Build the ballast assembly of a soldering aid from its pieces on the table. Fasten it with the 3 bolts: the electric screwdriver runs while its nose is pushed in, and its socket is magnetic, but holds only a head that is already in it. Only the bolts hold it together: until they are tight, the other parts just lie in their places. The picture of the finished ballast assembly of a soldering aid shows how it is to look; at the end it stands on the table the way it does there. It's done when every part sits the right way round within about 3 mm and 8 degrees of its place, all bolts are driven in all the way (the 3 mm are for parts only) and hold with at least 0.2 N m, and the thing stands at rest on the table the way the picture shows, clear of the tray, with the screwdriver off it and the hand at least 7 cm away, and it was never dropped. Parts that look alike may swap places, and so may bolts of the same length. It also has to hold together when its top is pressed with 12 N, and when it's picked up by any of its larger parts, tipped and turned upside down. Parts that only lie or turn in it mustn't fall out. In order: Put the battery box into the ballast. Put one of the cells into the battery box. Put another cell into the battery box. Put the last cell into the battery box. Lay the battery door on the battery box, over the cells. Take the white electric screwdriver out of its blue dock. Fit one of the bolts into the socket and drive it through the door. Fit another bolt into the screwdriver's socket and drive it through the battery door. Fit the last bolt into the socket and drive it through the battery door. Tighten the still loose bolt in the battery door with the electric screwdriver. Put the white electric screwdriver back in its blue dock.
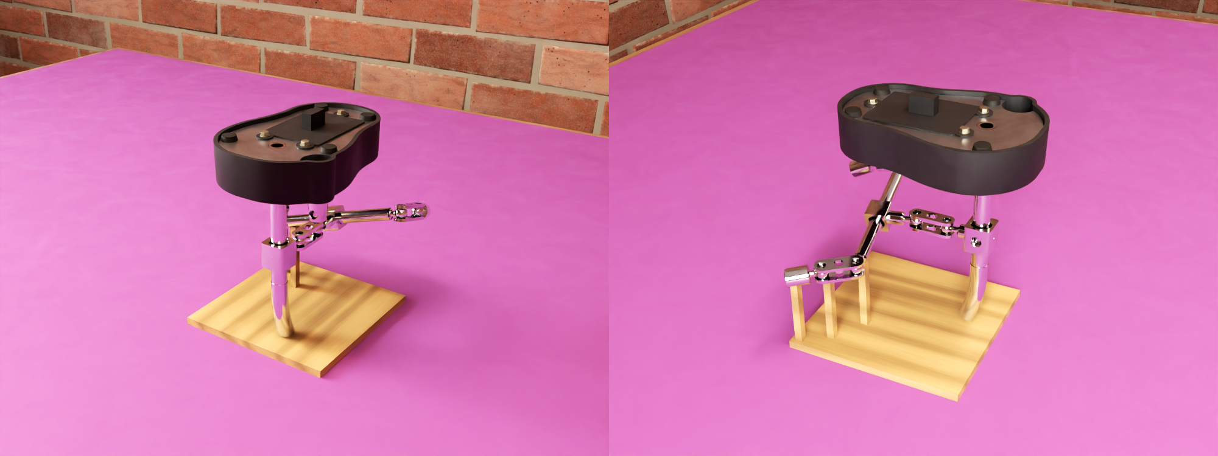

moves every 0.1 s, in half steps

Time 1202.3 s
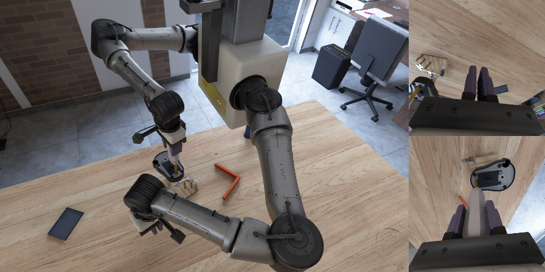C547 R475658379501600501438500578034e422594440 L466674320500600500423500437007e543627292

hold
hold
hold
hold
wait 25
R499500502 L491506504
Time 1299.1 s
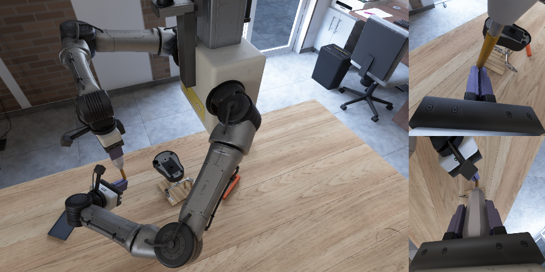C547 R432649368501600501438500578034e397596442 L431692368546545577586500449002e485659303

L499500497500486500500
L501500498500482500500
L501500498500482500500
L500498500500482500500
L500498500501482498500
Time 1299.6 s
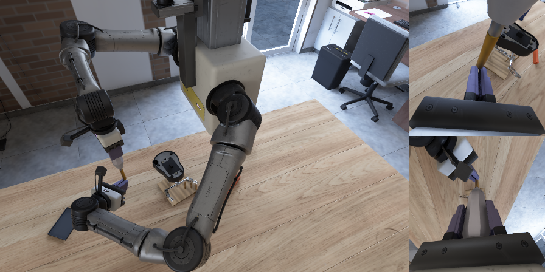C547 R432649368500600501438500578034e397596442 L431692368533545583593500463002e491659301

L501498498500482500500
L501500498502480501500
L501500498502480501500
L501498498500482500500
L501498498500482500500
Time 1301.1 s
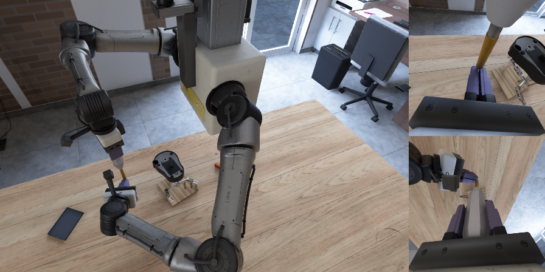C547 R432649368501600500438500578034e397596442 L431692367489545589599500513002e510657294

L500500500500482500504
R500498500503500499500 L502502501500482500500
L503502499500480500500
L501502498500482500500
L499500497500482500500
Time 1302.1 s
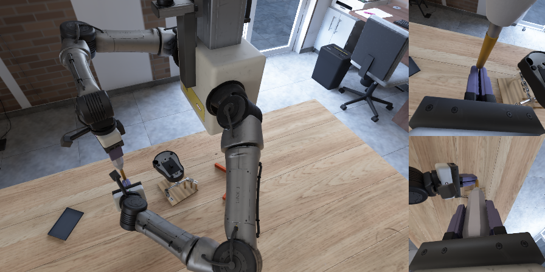C547 R432650368501600501438500578034e397596442 L431692367462545581591500543002e520654292

L503502499500480500500
L501502498498480499500
L500500500498482499500
L500500500500492500500
L498498499500504500500
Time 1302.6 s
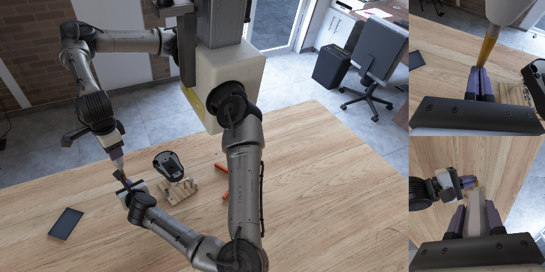C547 R432650368501600501438500578034e397596442 L432692367451545575584500555001e523652290

L498498499500508500500
hold
L500498500
hold
hold
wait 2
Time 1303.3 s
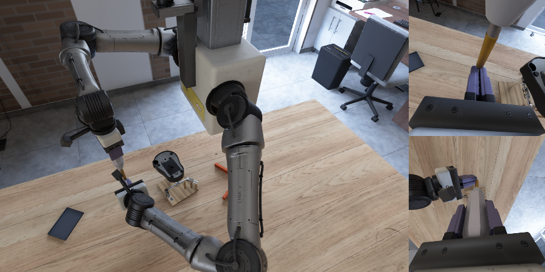C547 R432649368501600501438500578034e397596442 L432692367453545576585500552001e522652291

hold
hold
hold
hold
hold
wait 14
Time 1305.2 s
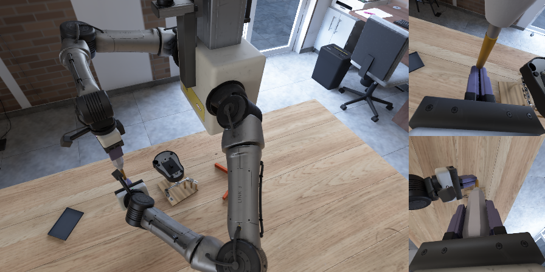C547 R432650368501600501438500578034e397596442 L432692367453545576585500552001e522652291

hold
hold
hold
hold
hold
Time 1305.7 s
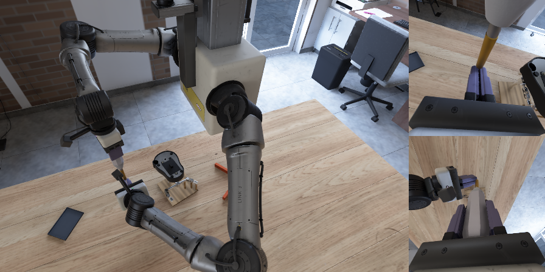C547 R432650368501600501438500578034e397596442 L432692367453545576585500552001e522652291

hold
hold
hold
hold
hold
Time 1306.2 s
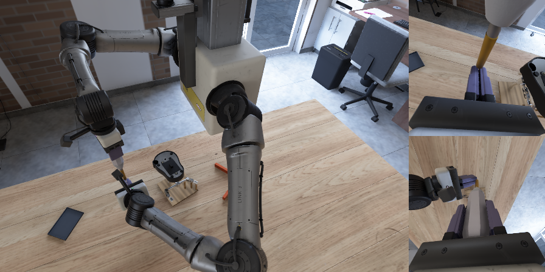C547 R432650368501600501438500578034e397596442 L432692367453545576585500552001e522652291

hold
hold
hold
hold
L500500500500500500490
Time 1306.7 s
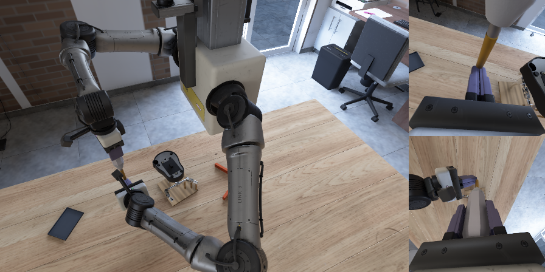C547 R432650368501600501438500578034e397596442 L432692367453545576585500552000e522652291

hold
hold
hold
hold
hold
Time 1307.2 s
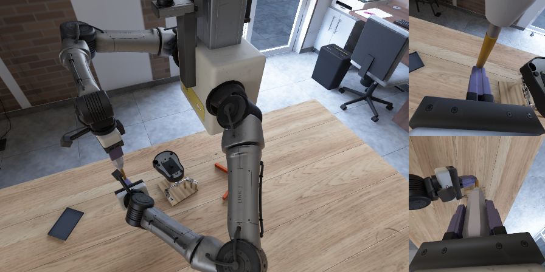C547 R432650368501600501438500578034e397596442 L432692367453545576585500552000e522652291

hold
hold
hold
hold
hold
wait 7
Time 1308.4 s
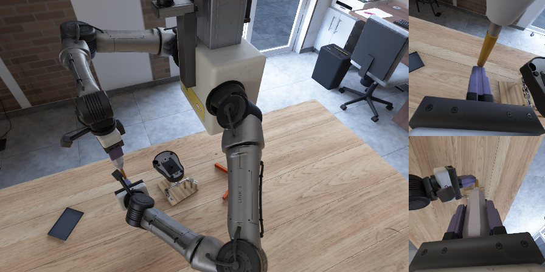C547 R432650368501600502438499578034e397596441 L432692367453545576585500552000e522652291

hold
hold
hold
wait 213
L499504497
R500498500500500500500 L500500500
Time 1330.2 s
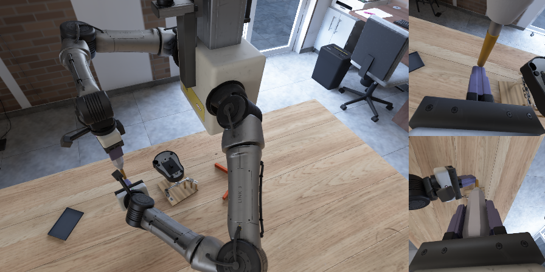C547 R432650368501600502438499578034e397596441 L432692367453545576585500552000e523652291

hold
hold
hold
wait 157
L501500498
L504504493
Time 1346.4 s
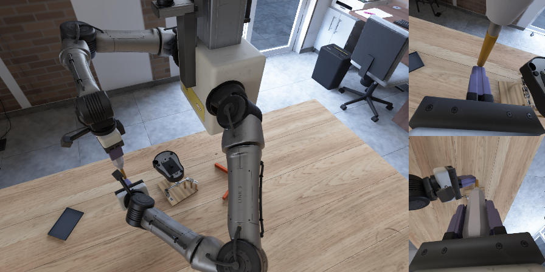C547 R432650368501600502438499578034e398596441 L432692367453545576585500552000e523652291

L508510486504500502514
L509514484514500508507
L509516487522500514509
L508518489525500516500
L507516488522500514500
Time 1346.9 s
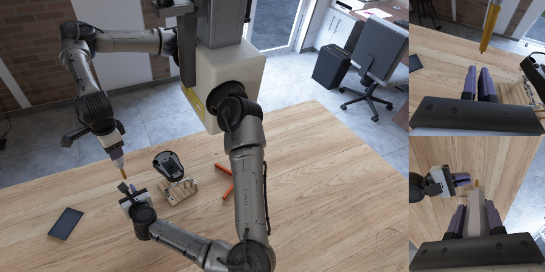C547 R432650368501600502438499578034e397596441 L434695364450529582585499552008e530659294

L503508490513500509500
L500502496
hold
hold
hold
hold
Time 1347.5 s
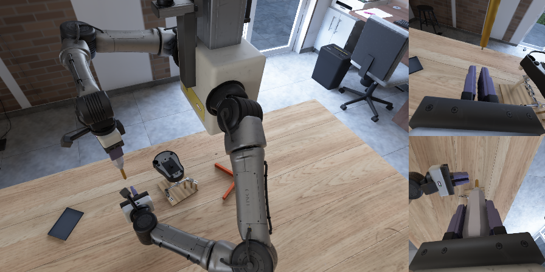C547 R432650368501600502438499578034e397596441 L434696363449525583585500552008e532663296

hold
hold
hold
hold
hold
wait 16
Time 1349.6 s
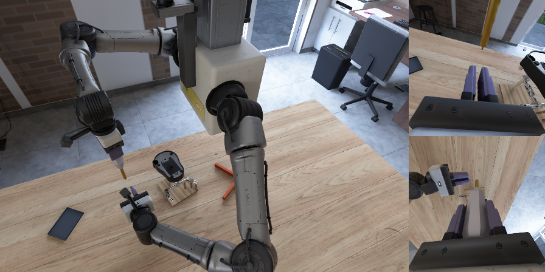C547 R432650368501600502438499578034e397596441 L434696363449525583585500552008e532663296

hold
hold
hold
hold
hold
hold
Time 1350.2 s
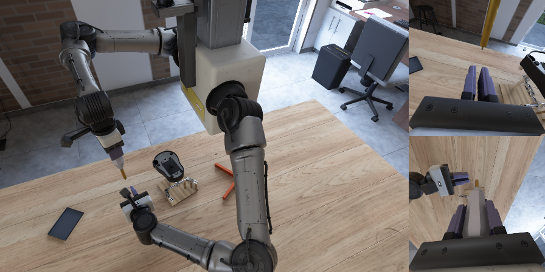C547 R432650368501600502438499578034e397596441 L434696363449525583585500552008e532663296

hold
hold
hold
hold
hold
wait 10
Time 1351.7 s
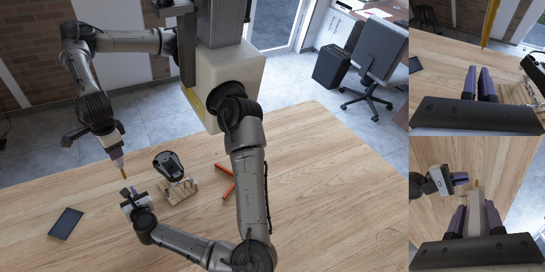C547 R432650368501600502438499578034e397596441 L434696363449525583585500552008e532663296

hold
hold
hold
hold
hold
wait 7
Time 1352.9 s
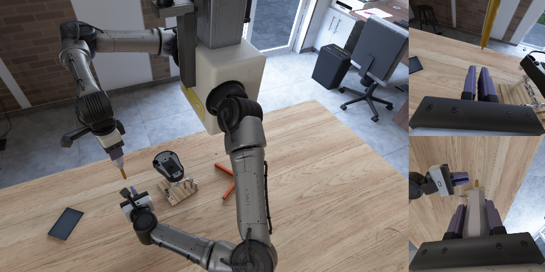C547 R432650368501600502438499578034e397596441 L434696363449525583585500552008e532663296

hold
hold
hold
hold
hold
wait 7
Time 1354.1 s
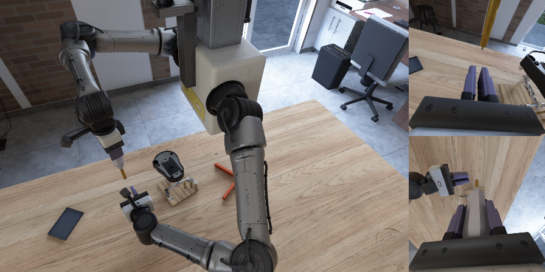C547 R432650368501600502438499578034e397596441 L434696363449525583585500552008e532663296

hold
hold
hold
hold
hold
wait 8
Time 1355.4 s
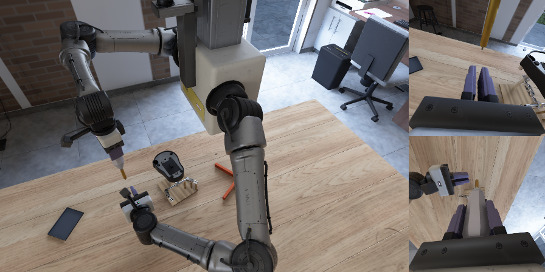C547 R432650368501600502438499578034e397596441 L434696363449525583585500552008e532663296

hold
hold
hold
hold
hold
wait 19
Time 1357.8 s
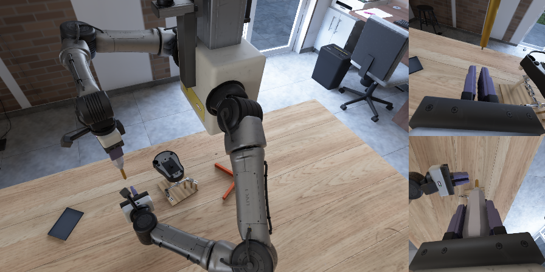C547 R432650368501600502438499578034e397596441 L434696363449525583585500552008e532663296

hold
hold
hold
hold
hold
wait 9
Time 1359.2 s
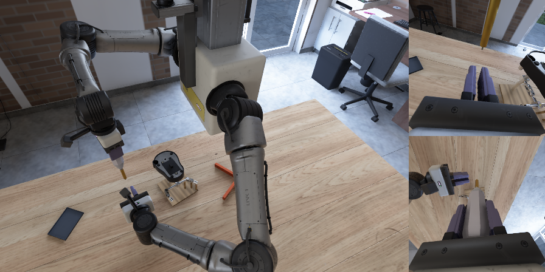C547 R432650368501600502438499578034e397596441 L434696363449525583585500552008e532663296

hold
hold
hold
hold
hold
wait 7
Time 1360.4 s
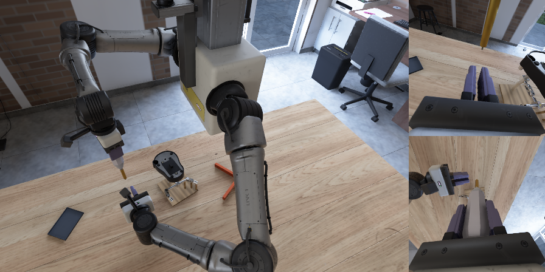C547 R432650368501600502438499578034e397596441 L434696363449525583585500552008e532663296

hold
hold
hold
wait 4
R501496503 L502498496498500499500
R514494521 L509490480485500490500
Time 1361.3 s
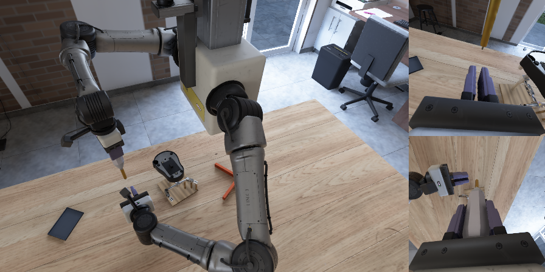C547 R432649369501600502438499578034e397596441 L435696362450526582585500552008e532662296

R528492545 L516478458468500480500
R544492567 L525468436452500472500
R549492577 L532466424444500465500
R547490573 L536464417442500464500
R535488557 L535462414440500463500
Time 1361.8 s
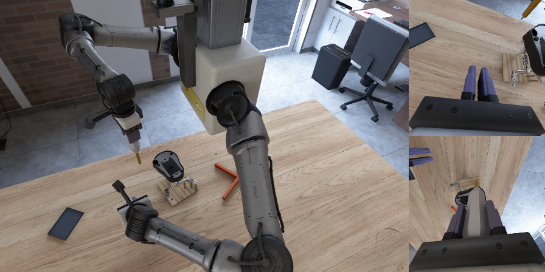C547 R443648385501600502438499578034e394593449 L442688345462570561585501552008e534639287

R520490531 L534460412440500463500
L534458412440498460500
R500498500 L537458415441500461500
L538456418441500461500
L535460426447500467500
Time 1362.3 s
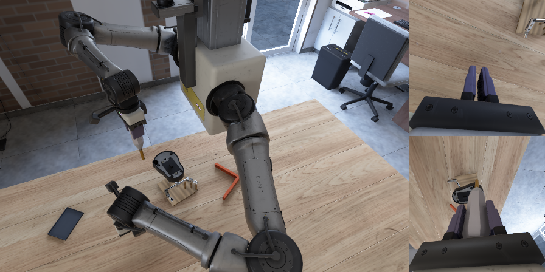C547 R445647388501600502438499578034e394592451 L451677322490598515585501553008e533630285

L531466439458502473500
L519480465476502482500
hold
hold
hold
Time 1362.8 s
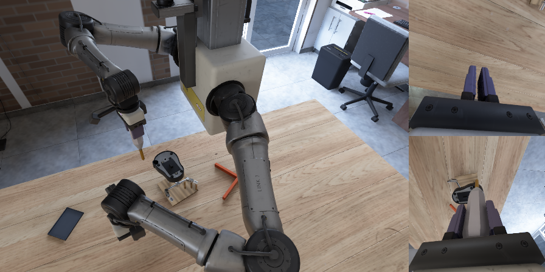C547 R445647388501600502438499578034e394592451 L455674316499600500585501552008e531628285

hold
hold
hold
hold
hold
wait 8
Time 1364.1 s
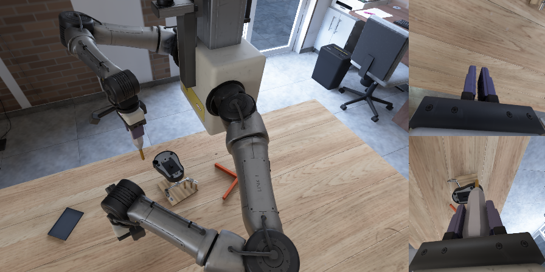C547 R445647388501600502438499578034e394592451 L455674316499600500585501552008e531628285

hold
hold
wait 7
B494500500
B480500499
R504498502 B464500499
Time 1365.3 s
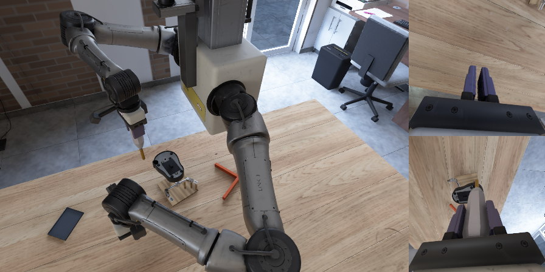C547 R446647388500600502438499578034e397592452 L456674316499600500585501552008e533628286

B452501499
B449501499
B455501498
B471501499
B488500500
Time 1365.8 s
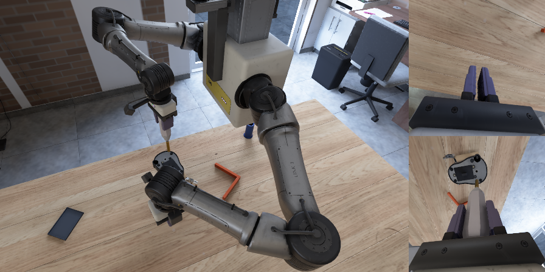C547 R468648398501600502438499579034e417592461 L478674326500600500586500552008e553628295

hold
hold
hold
L503500499
hold
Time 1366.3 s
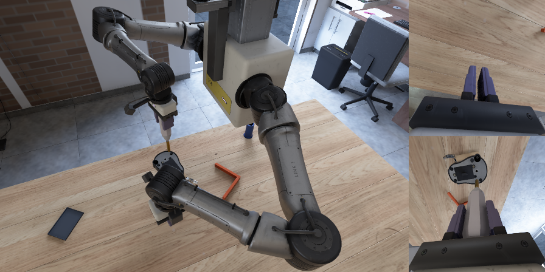C547 R468647398501600502438499579034e417592461 L477674326500600500586500552008e553628295

hold
hold
hold
hold
hold
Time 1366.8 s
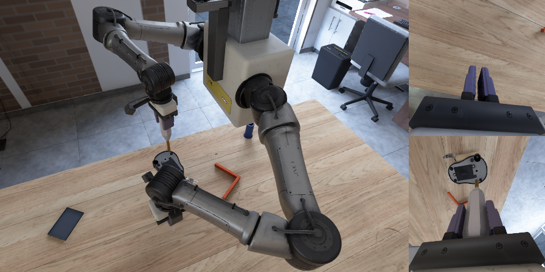C547 R468647398501600502438499579034e417592461 L477674326499600500586501552008e553628295

hold
hold
hold
hold
hold
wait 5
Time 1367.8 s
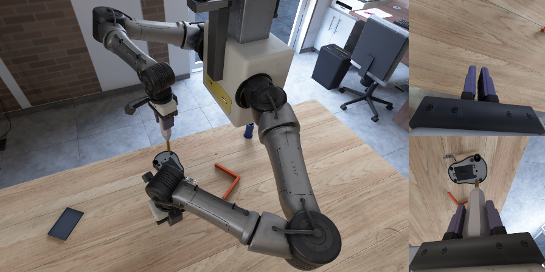C547 R468647398501600502438499579034e417592461 L477674326499600500586501552008e553628295

hold
hold
hold
hold
hold
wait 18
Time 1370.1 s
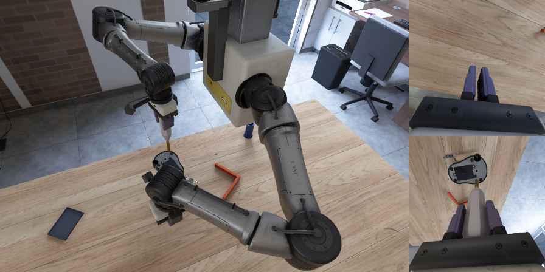C547 R468647398501600502438499579034e417592461 L477674326499600500586501552008e553628295

hold
hold
hold
hold
hold
hold
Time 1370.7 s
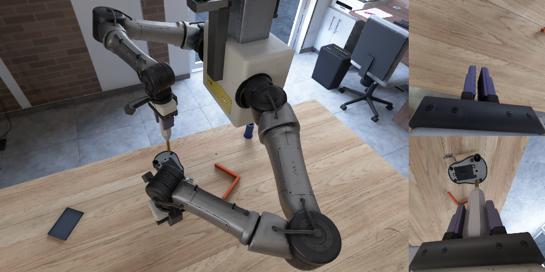C547 R468647398501600502438499579034e417592461 L477674326499600500586501552008e553628295

hold
hold
hold
hold
hold
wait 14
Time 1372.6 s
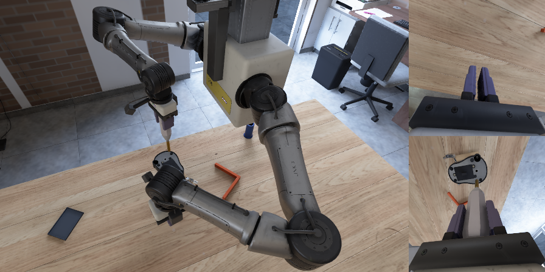C547 R468647398501600502438499579034e417592461 L477674326499600500586501552008e553628295

R500500500
R500516496
R499534490
R501536489
R501526494
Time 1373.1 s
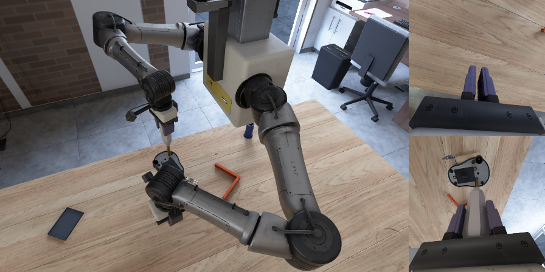C547 R468653397501600502438499579034e417595460 L477674326499600500586501552008e553628295

R501512498
R500504500
hold
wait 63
R500500500
hold
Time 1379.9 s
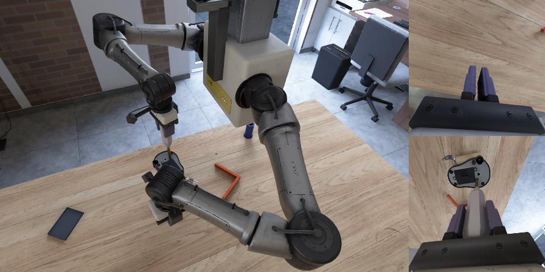C547 R468655396501600502438499579034e417597459 L477674326499600500586501552008e553628295

R500502500
R500504500
R499504502
R499502502
R498500499
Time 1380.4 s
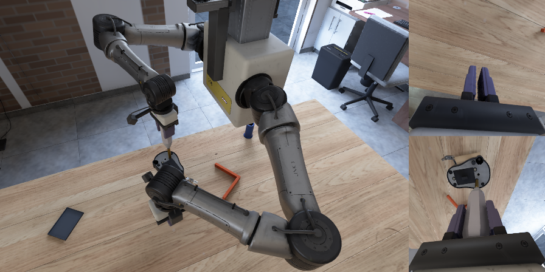C547 R468656397501600502438499579034e417597459 L477674326499600500586501552008e553628295

R500502500
R500502500
R500502500
hold
hold
R500498500
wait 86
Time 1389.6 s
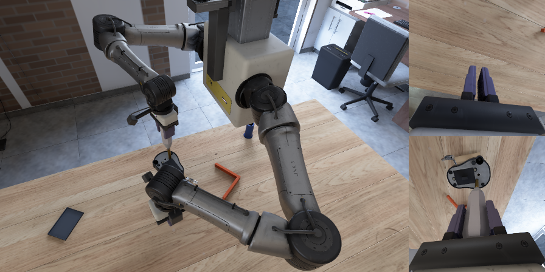C547 R468657396501600502438499579034e417598459 L477674326499600500586501552008e553628295

R498502499
R497506501
R497510501
R499512502
R500512500
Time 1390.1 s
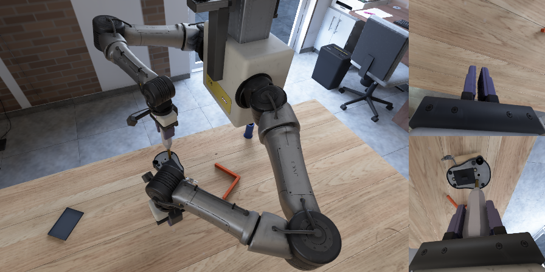C547 R468658396501600502438499579034e417598459 L477674326499600500586501552008e553628295

hold
hold
R499510502
hold
R500510500
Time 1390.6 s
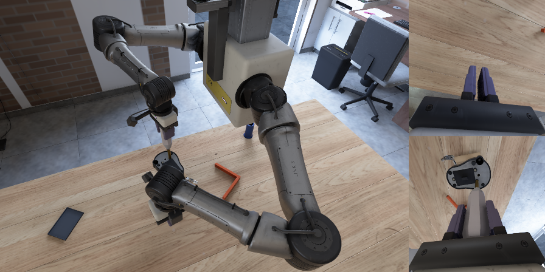C547 R468658396501600502438499579034e417599459 L477674326499600500586501552008e553628295

R500510500
hold
hold
hold
R502510501
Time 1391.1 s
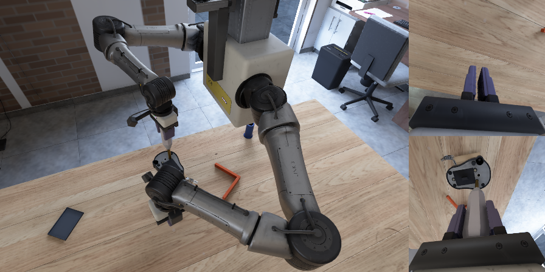C547 R468658396501600503438499579034e417599459 L477674326499600500586501552008e553628295

hold
hold
hold
hold
R499510502
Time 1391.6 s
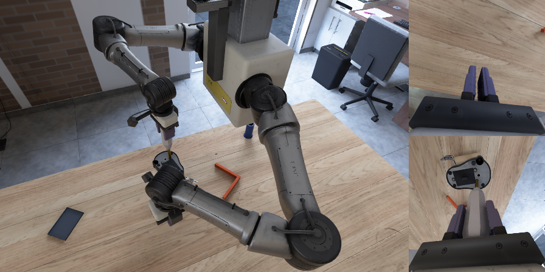C547 R468658396501600503438498578034e417599458 L477674326499600500586501552008e553628295

hold
hold
R500510500
hold
hold
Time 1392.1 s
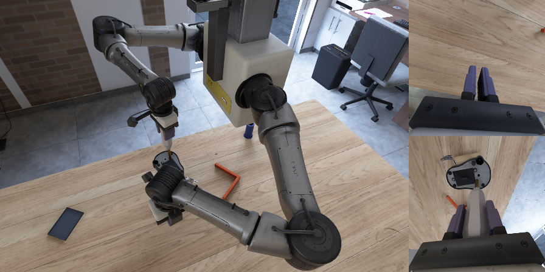C547 R468658396501600503438499578034e417599458 L477674326499600500586501552008e553628295

R500510500
hold
hold
R500510500
hold
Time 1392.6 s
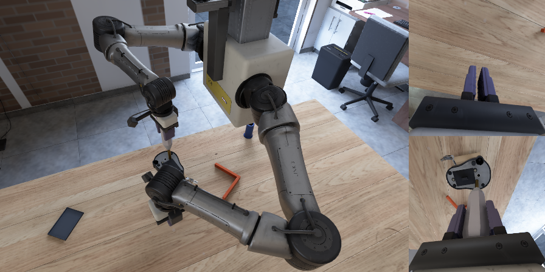C547 R468658396501600503438498578034e417599458 L477674326499600500586501552008e553628295

hold
hold
hold
hold
hold
